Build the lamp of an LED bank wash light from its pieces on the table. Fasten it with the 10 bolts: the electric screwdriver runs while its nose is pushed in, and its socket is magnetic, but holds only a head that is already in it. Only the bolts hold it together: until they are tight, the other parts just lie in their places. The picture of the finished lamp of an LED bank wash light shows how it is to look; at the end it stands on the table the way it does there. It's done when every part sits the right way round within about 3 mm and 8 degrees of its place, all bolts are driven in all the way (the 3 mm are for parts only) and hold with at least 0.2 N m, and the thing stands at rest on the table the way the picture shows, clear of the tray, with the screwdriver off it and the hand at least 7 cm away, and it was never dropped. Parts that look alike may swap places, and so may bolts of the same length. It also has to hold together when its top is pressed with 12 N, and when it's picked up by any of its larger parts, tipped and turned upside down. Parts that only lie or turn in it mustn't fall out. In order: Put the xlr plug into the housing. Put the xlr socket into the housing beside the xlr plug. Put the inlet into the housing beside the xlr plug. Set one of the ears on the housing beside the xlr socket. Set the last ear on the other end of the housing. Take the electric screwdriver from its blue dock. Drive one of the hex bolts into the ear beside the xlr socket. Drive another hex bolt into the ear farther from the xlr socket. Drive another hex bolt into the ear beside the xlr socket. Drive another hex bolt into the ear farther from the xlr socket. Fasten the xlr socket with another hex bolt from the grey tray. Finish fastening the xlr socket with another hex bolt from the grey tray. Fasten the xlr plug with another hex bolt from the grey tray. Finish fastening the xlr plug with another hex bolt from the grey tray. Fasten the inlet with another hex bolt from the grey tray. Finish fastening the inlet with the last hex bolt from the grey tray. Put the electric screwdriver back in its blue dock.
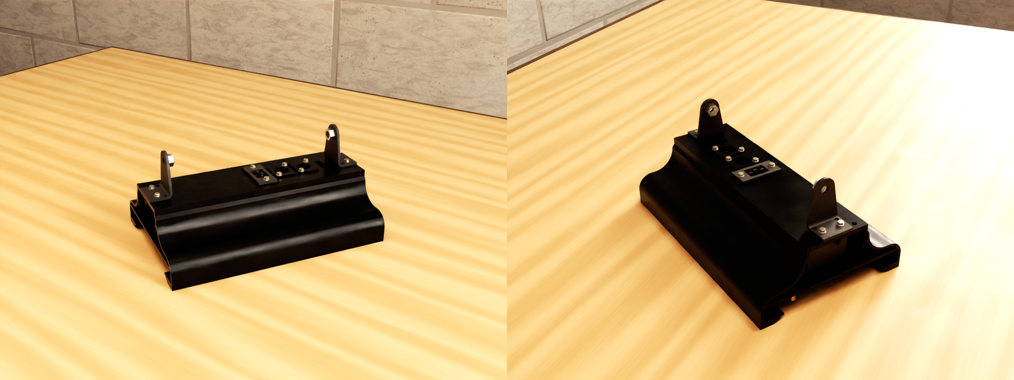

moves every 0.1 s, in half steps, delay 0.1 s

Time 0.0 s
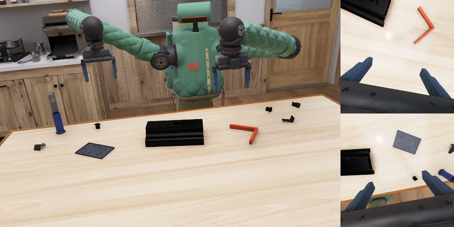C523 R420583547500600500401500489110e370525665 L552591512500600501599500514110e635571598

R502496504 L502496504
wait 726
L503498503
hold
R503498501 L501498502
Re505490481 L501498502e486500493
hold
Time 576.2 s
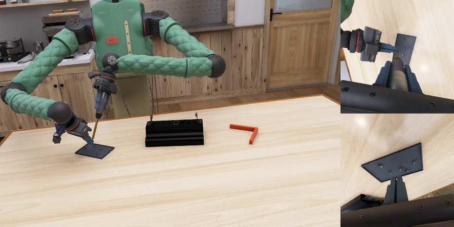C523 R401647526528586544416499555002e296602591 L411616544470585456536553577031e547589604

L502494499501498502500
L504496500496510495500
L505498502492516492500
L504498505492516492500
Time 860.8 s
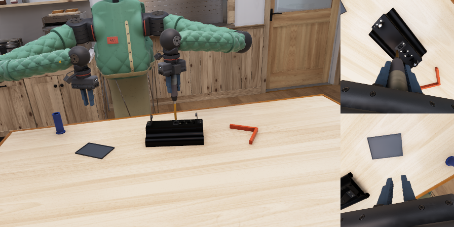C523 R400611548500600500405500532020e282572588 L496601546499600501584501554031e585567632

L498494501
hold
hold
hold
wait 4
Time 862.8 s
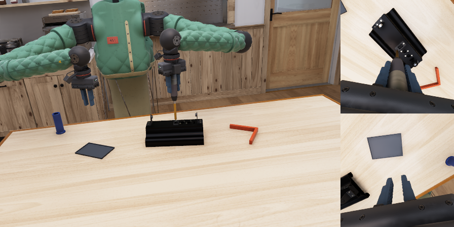C523 R400611548500600500405500532020e282572588 L496601546499600501584501554031e585567631

hold
hold
hold
hold
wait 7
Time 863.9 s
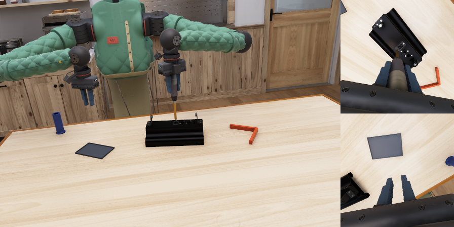C523 R400611548500600500405500532020e282572588 L496601546499600501584501554031e585567631

hold
hold
hold
hold
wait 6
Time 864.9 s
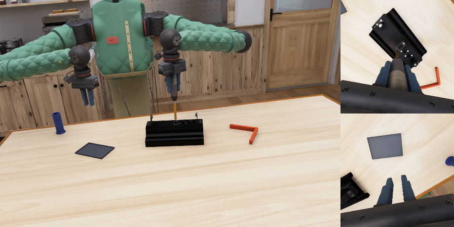C523 R400611548500600500405500532020e282572588 L496601546499600501584501554031e585567631

hold
hold
hold
hold
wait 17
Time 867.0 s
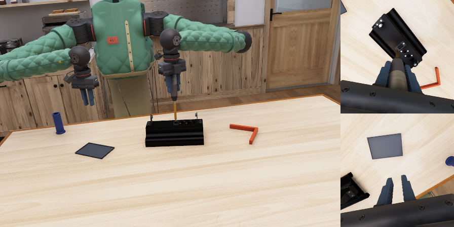C523 R400611548500600500405500532020e282572588 L496601546499600501584501554031e585567631

hold
hold
hold
hold
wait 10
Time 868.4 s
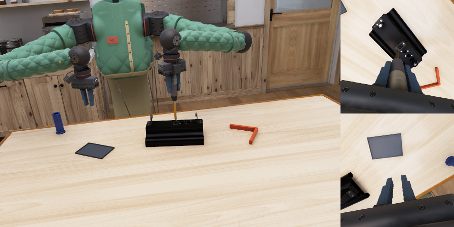C523 R400611548500600500405500532020e282572588 L496601546499600501584501554031e585567631

hold
hold
hold
hold
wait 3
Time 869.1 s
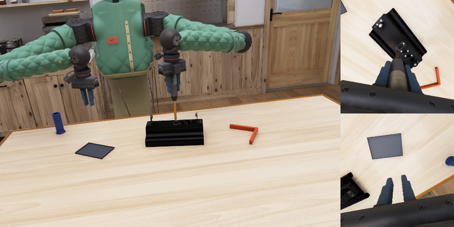C523 R400611548500600500405500532020e282572588 L496601546499600501584501554031e585567631

hold
hold
hold
hold
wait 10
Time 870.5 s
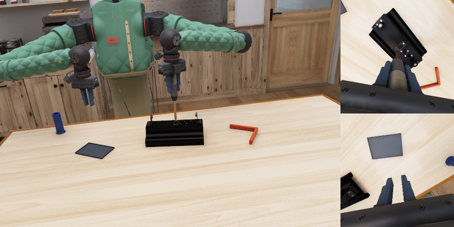C523 R400611548500600500405500532020e282572588 L496601546499600501584501554031e585567631

hold
L499496503
L499502503
L499506503
L499508503502500499500
L499508503
